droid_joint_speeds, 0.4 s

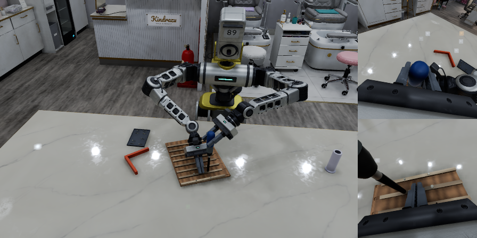R joints 98 32 -121 98 -140 35 -103, 584 -84 32, 67 30 -68, 40 -92 0, 2. L joints 104 23 -102 86 -84 27 8, 579 -66 208, 47 -71 -53, -84 -55 0, 34. Torso joints 284. Base. Camera 1492 -57 940, -82 -12 -57, -15 99 0

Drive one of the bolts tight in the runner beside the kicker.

[0.00, 0.00, 0.00, 0.00, 0.00, 0.00, 0.00, 0.94, 0.00, 0.00, 0.00, 0.00, 0.00, 0.00, 0.00, 1.00, 0.000, 0.000, 0.000, 0.000]
